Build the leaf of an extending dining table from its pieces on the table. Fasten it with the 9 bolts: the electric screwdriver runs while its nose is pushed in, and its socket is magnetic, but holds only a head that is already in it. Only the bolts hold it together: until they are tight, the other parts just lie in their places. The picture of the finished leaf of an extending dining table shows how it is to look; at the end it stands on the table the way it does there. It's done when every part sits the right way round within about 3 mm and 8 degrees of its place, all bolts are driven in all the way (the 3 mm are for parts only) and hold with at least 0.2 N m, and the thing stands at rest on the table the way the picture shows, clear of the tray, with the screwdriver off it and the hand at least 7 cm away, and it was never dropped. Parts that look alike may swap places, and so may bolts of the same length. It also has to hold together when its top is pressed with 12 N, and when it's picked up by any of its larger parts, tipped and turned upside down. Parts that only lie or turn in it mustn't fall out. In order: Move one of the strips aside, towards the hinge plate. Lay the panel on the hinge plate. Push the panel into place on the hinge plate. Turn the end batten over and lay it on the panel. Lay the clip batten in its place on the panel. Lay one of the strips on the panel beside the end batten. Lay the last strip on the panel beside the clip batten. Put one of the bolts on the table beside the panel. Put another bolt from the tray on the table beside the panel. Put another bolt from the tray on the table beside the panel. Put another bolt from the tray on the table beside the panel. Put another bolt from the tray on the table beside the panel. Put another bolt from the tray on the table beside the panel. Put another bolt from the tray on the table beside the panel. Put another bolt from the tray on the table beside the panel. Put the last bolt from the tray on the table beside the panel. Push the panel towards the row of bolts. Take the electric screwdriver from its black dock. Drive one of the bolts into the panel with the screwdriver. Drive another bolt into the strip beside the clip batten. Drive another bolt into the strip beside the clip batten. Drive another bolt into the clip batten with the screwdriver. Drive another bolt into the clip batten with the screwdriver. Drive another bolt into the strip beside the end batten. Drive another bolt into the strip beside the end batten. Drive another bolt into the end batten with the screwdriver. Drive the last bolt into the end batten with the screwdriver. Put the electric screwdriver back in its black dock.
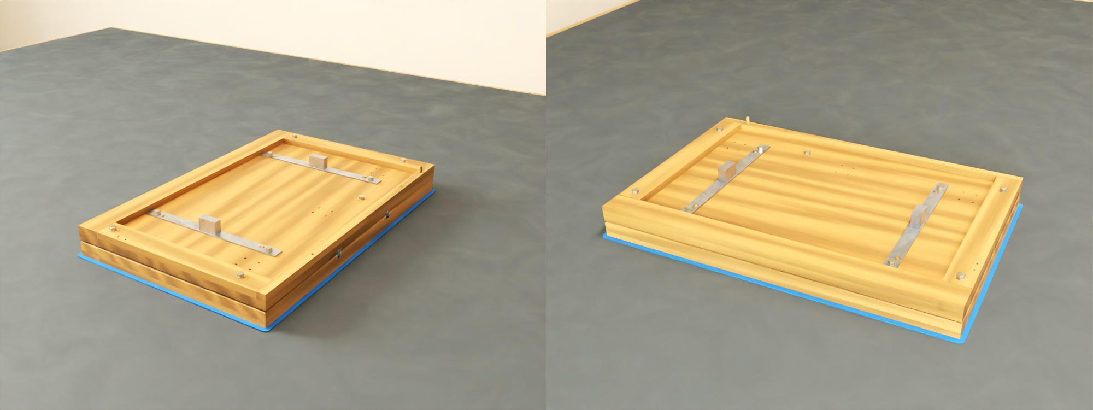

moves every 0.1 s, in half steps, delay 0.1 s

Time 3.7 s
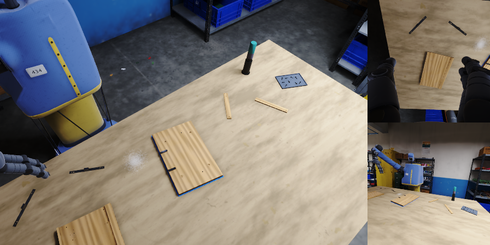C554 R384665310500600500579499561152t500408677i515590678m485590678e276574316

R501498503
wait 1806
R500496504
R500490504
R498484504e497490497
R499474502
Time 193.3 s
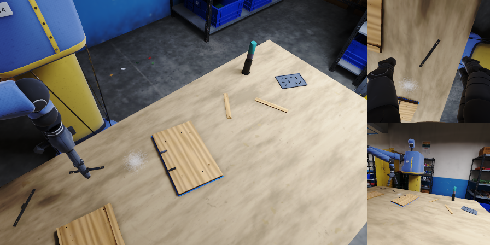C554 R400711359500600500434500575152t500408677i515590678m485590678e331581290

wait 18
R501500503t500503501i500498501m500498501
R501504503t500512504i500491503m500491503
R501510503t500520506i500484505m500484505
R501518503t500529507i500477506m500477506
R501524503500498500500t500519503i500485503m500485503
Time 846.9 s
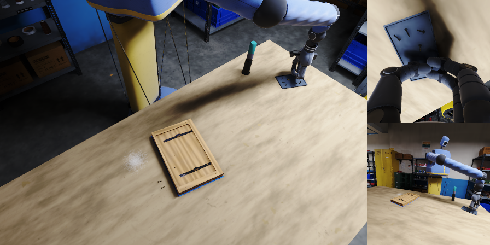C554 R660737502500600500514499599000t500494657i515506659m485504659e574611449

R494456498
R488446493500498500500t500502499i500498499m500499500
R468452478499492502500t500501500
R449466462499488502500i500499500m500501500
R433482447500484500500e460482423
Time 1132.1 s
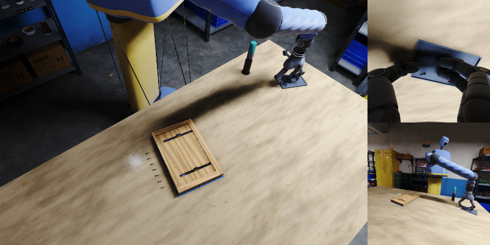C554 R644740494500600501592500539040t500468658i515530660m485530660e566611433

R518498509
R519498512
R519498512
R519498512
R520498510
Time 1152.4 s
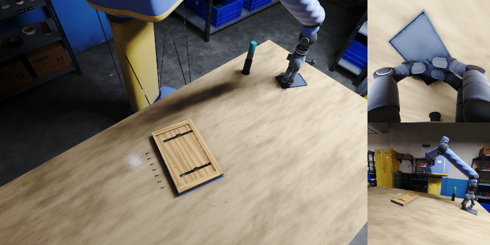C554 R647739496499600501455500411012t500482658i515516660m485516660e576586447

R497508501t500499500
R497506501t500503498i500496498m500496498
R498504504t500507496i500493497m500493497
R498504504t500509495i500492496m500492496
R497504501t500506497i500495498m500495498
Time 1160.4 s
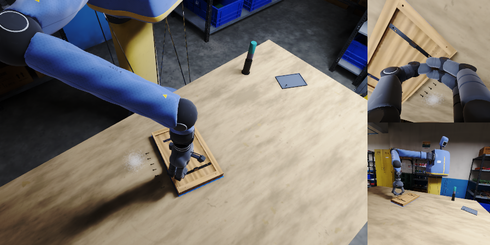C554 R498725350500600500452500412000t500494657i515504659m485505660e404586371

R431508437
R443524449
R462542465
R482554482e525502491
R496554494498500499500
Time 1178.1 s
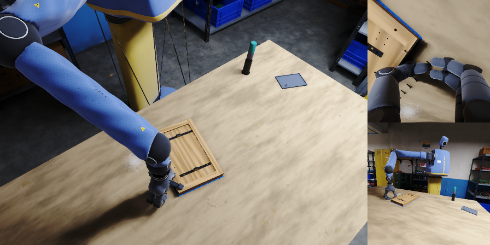C554 R484742335500600500452500412006t500485658i515514660m485514660e404589371

R503494503
R503490503i500501501m500500501
R503484503i500500501
R502480505i500499500
R500468504t500500501
R499456502t500502500
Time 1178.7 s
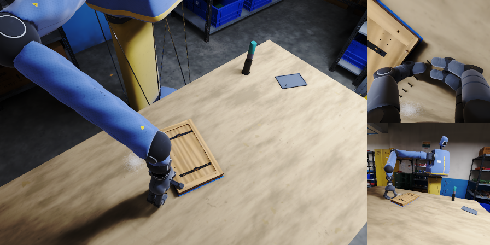C554 R484740335500600500452500412009t500483659i515514660m485514661e403588371

R500446504500502500500
R505438509500506500500t500500499i500502500m500501499
R523444524500518500500
R541458543502530501500m500502500
R560476559502540501500t500498500i500502500m500503500
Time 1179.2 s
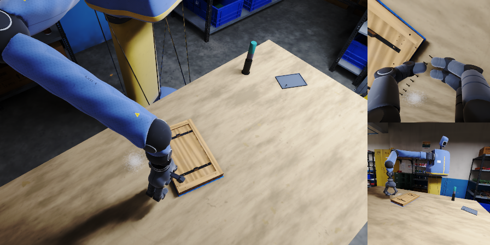C554 R486727337501600500447500415008t500484659i515515660m485514660e398587373

R572488568499546502500m500502500
R576492574499550502500t500497500i500503500m500503500
R576492574500552500500t500499500i500502500m500501500e564496481
R574490573501552498500t500496500i500504500m500504500
R574488573501550498500t500499500i500501500m500501500
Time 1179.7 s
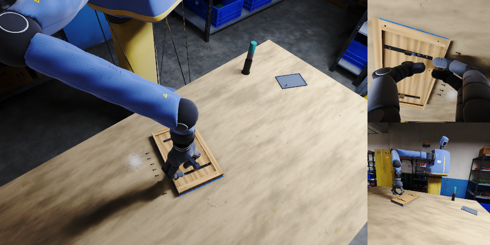C554 R504724354499600499417499445014t500481658i515518660m485518660e410586369

R569492574502550501500t500496500i500504500m500504500
R572490572502552501500t500499500i500501500m500501500e572500486
R572492572500552500500t500497500i500503500m500503500
R572494572501552498500e575502490
R572498572501550498500
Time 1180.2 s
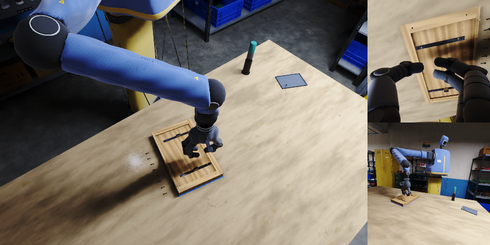C554 R523722373500600500401500488020t500478658i515521660m485521660e428586365

R574492569500550500500
R572492572500550500500
R572494572500552500500e587506499
R574492573500552500500
R574492573500552500500
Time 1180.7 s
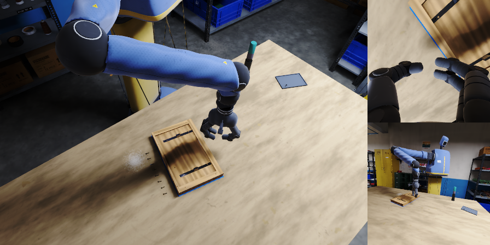C554 R542721391500600500406500534023t500476658i515522660m485522660e450588364

R571494576500550500500
R569498574501550498500e586514511
R572498572501550498500
R571496574500552500500
R572494577500552500500
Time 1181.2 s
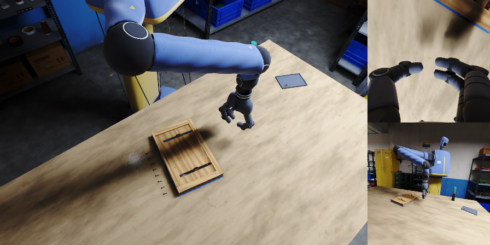C554 R562721410500600500431500573024t500476658i515522660m485522660e474591366

R571498574500550500500
R572498572500550500500e587516531
R570500572500550500500
R571498574501552498500
R567504575501552498500
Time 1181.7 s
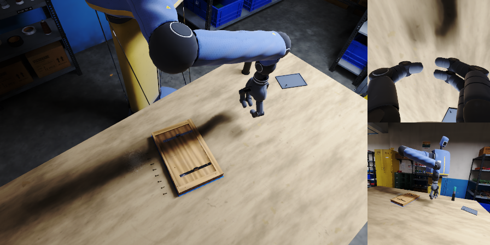C554 R582720429499600500472500596024t500476658i515522660m485522660e499595374

R571496574501550498500e585508541
R572498572500550500500e596486550
R573498571498550499500
R575498571498550499500e580510552
R570504572500550500500
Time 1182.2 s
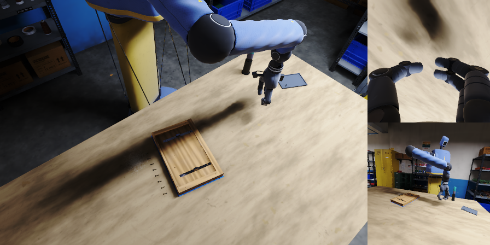C554 R603721449500600500523500597024t500476658i515522660m485522660e526598389

R574500569501552498500e580498558
R574502569501552498500e580490563
R575504571499550497500
R569506574498550499500
R569504575500550500500e563526569
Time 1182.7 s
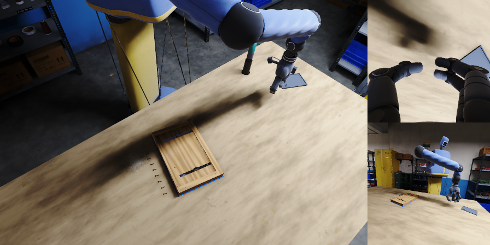C554 R621723465500600500561500580024t500476658i515522660m485522660e543598402

R568502573501550498500e565500574
R568502573499550497500e566494577
R561514563499544497500
R546534551500534500500
R531542530501522498500
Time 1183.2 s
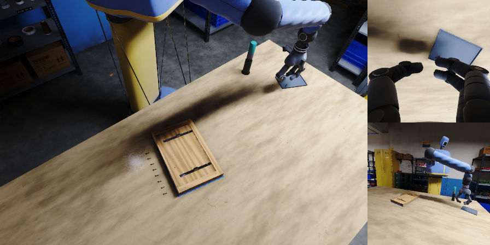C554 R640726485499600500590501543024t500476658i515522660m485522660e561603424

R512552518e512536529
R502544505499502497500
R498528504
R497514503
hold
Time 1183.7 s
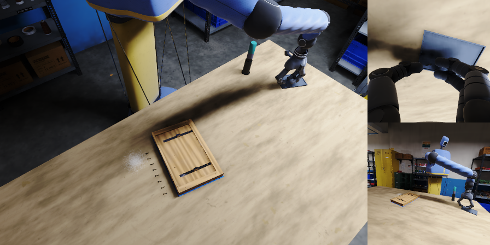C554 R643737488500600500593500536024t500476658i515522660m485522660e563609428

hold
hold
hold
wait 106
R499498502t500505500i500496500m500496500
R499500502t500503499i500498499m500498499
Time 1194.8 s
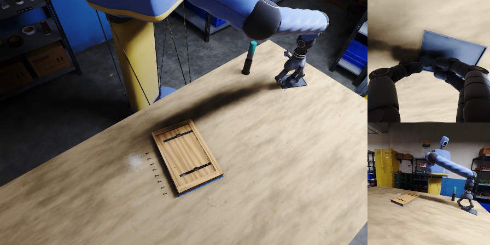C554 R643737488500600500593500536024t500476658i515522660m485522660e563609428

R501504503t500506498i500496498m500496498
R500508504t500508496i500494497m500494497
R500510504t500511495i500492496m500492496
R498510504i500493497m500493497
R499508502t500506498i500494498m500494498
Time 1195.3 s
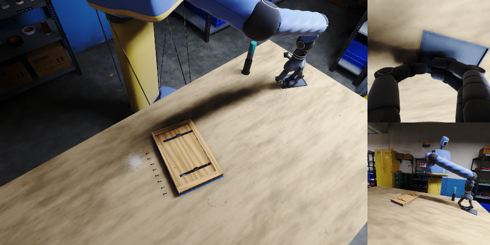C554 R643740488500600500593500536004t500488654i515514657m485514657e563610429

R499506502t500504500i500495500m500495500
R499504502t500504500i500496500m500496500
R498504504i500496500m500496500
R498504504t500492506i500505504m500505504
R499498502t500489507
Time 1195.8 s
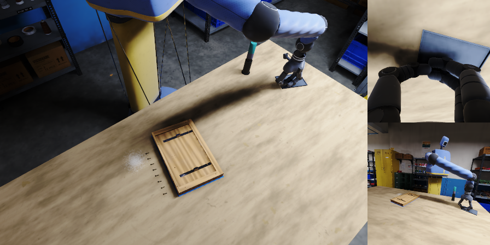C554 R643742488500600500593500536000t500493653i515509657m485508657e563612429

Rt500490506
Rt500492505
hold
hold
Rt500496503
Rt500497503
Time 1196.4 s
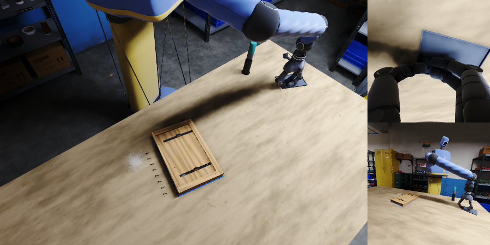C554 R643741488500600500593500536007t500484658i515514660m485514660e563612429

Rt500498503
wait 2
R497502501t500499502
R497498501
R497492501t500498501i500501500m500501500
R499484497t500495501i500504500m500504500
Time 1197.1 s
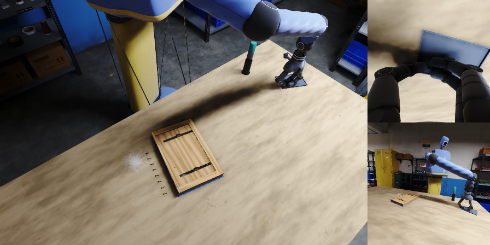C554 R643741488500600500593500536007t500484660i515514660m485514660e563611429

R502472490t500498500i500501500m500501500
R508466481t500493498i500508500m500508500
R511468472t500497498i500505500m500505500
R515470469t500493499i500508500m500508500
R515472469t500494500i500507500m500507500
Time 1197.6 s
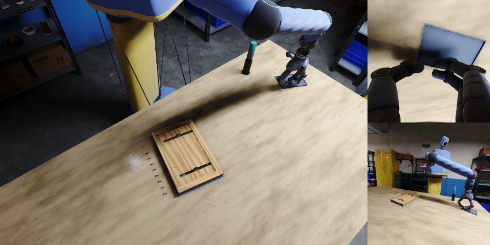C554 R645734483500600500593500536021t500477659i515521660m485520660e562607426

R510476476t500493500i500507500m500507500
R506482481t500491501i500510500m500510500
R502488490
R501494498t500495500i500505500
Rm500502500
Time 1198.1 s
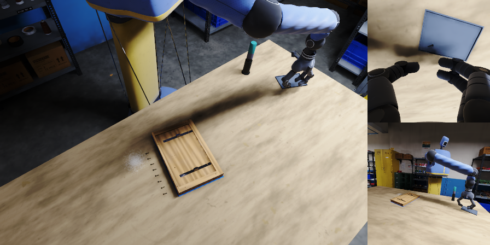C554 R647730477500600500593500536041t500467659i515531660m485531660e561605424

hold
hold
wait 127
R499494502
R499490502
R499484502
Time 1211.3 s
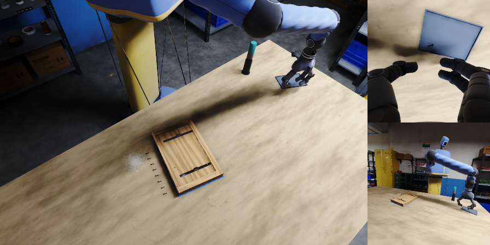C554 R647729477500600500593500536045t500465659i515533660m485533660e561604424

R498482504t500503500i500498500m500498500
R498482506500502500500t500501500
R495488511500506500500t500504499i500496499m500496499
R494500519500514500500t500509496i500491497m500491497
R492516529500522500500e508518516
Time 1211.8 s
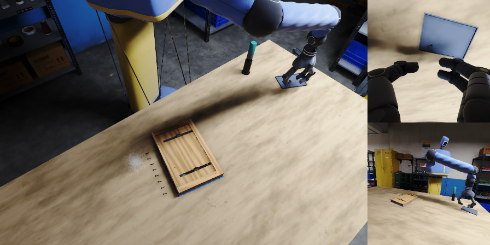C554 R647726479500600500594500533040t500468658i515530660m485530660e561603423

R490530541500532500500t500509497i500491498m500491498
R489538547500538500500t500507498i500493498m500493498
R488540540500532500500t500506499i500494499m500494499
R491532529500522500500t500506499i500494499m500494499
R493522517500512500500t500506499i500494499m500494499
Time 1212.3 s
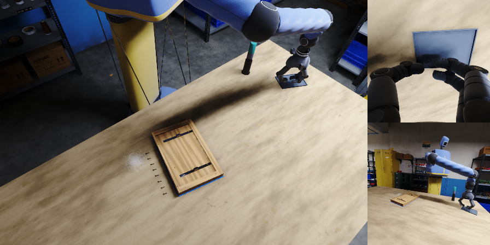C554 R645735488500600500600500507016t500480654i515519656m485519656e562611428

R497512507t500495504i500505504m500505504
hold
hold
Rm500503501
hold
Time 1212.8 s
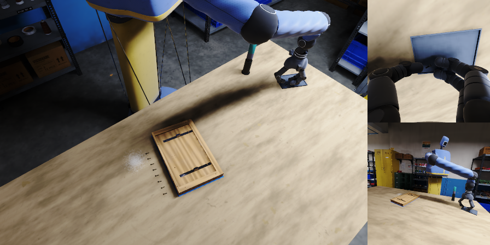C554 R644738489500600501600500503024t500476658i515522660m485522660e562614429

hold
R498498504
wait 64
Rt500504500i500497500m500498500
R500500500t500507500i500495500m500495500
R500502500t500506500i500495500
R500506500i500495500m500495500
R499506502t500502500i500495500m500495500
R499506502t500502500
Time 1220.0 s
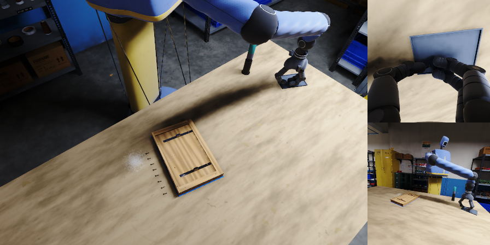C554 R644739489500600501600500503013t500482658i515517660m485517660e562615429

R499506502t500498500i500499500m500499500
R497506501t500503498i500497498m500497498
R498506504t500507496i500494497m500494497
R498504504t500510495i500491496m500492496
R498502504i500493497
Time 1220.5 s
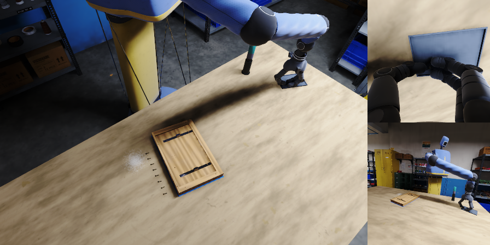C554 R644741489500600501600500503002t500487656i515511658m485512658e562616430

R499500502t500496503i500504502m500504502
R499500502t500494505m500506504
R499500502t500493505
R499498502t500495504i500505503m500505504
Rt500495503i500504502
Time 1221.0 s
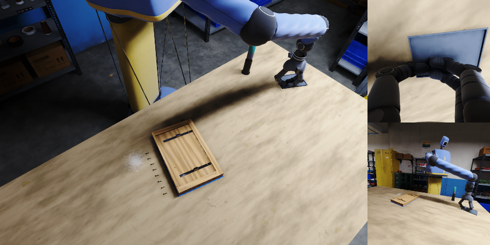C554 R644742489500600501600500503002t500487657i515511658m485511658e562616430

Rt500496503i500503502m500504503
R497502501m500504502
hold
Ri500502501m500504502
Rt500504501i500496501m500496501
Rt500505500i500495500m500495500
R497502501
Rt500505500i500494500m500495500
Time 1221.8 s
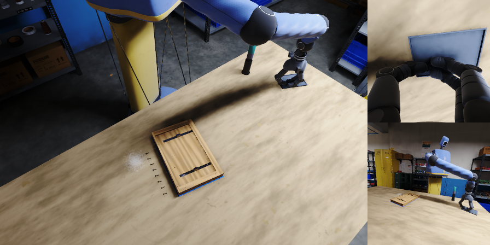C554 R644741489500600500600500503003t500487659i515512661m485512660e562616430

Rt500501499i500498499m500498499
Rt500506496i500495497m500495497
Rt500510493i500492495m500491495
Rt500510494i500491496
R499496502i500493497
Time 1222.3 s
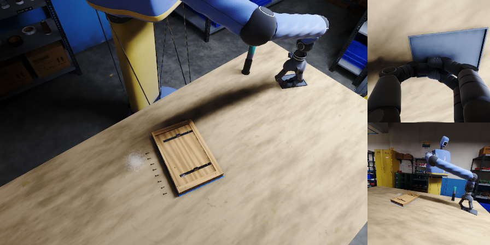C554 R644742489500600501600500503000t500494656i515505658m485504657e562616430

R499492502t500507496i500493497m500494497
R499488502t500507497m500495498
R499484502t500506497i500495498
R499482502t500505498m500496499
R499484502t500503498i500497499m500498499
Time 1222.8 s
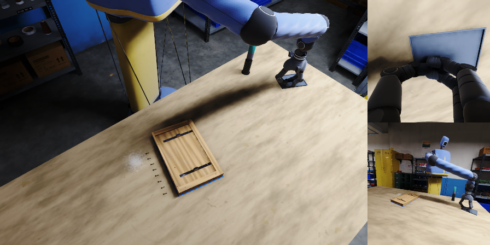C554 R644740489500600501600500503000t500495657i515504658m485504658e562615429

R499486502t500502499i500498499m500499499
Ri500499500m500500499
Ri500498499
hold
Rt500503498i500497498m500498499
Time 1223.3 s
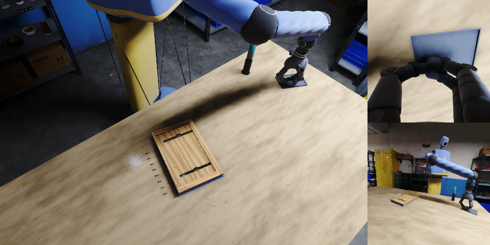C554 R644737489500600501600500503000t500494657i515505659m485504658e562614429

hold
hold
R499496502
R497486501
R497474501
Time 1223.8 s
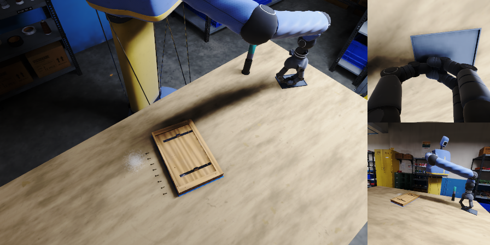C554 R644737489500600501600500503000t500494657i515505659m485504658e562614429

R494458500498498499500e501470492
R486446497500494500500e503440486
R468448483500486500500
R444462468500474500500e472456447
R421480459499466502500
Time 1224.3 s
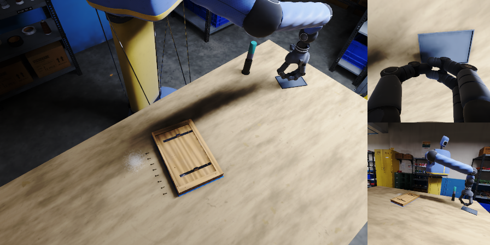C554 R641727487501600500600499508000t500494657i515505659m485504658e561604424

R415484455499462502500
R409490452501460503500
R407490452501458503500e438478429
R409492452499458502500
R411492453499458502500
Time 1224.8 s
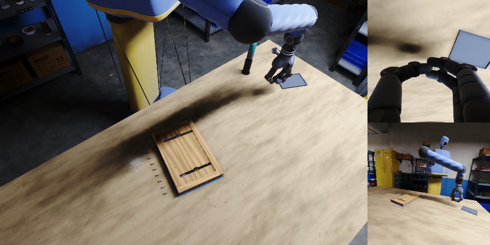C554 R619724475501600500591499541000t500494657i515505659m485504658e547597405

R409490452501458503500e432480440
R408490450501458503500
R410492450499460502500
R412496451499460502500e427484446
R413494449500458500500
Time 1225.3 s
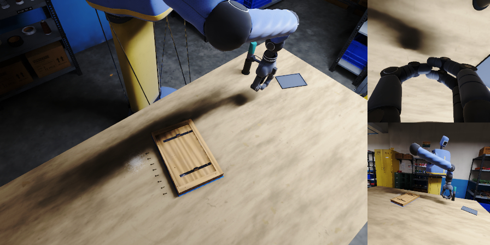C554 R595722462500600500569500572000t500494657i515505659m485504658e528591390

R413494449500458500500e412496447
R411494449501460503500
R413494449499460502500
R411492449499460502500
R407498452499460502500
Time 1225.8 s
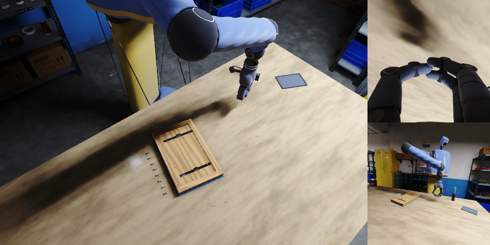C554 R572721448501600500538499593000t500494657i515505659m485504658e506589376

R407498453499458502500
R409498454499458502500e396492469
R409498454499460502500
R409500452499460502500
R410504450500460500500
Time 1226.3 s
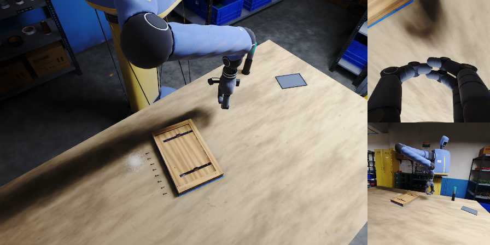C554 R545721434500600500497500600000t500494657i515505659m485504658e473587366

R412502451500460500500e381494484
R409502452500458500500
R410500455499458502500
R409500454499460502500
R411498453498460499500
